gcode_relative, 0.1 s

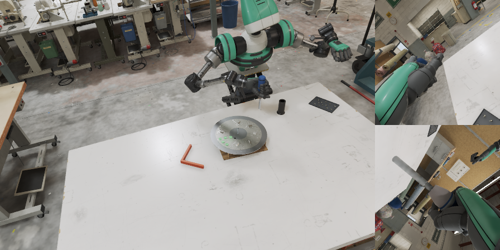R 628 -183 268, 98 17 -9, -18 97 -15, 0, tips 35 64 102, 19 35 71, 5 35 72, -9 30 68, -21 29 66. L 533 292 269, 42 0 -91, -91 1 -42, 0, tips 64 -96 80, 22 -54 80, 5 -55 84, -12 -51 79, -29 -48 69. Base. Camera 1582 -770 1064, -75 12 -66, 26 96 -13

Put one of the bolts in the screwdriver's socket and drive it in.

T1 M100 (thumb) -0.3 1.2 -1.0
M100 (base) 6.8 -0.6 0.0
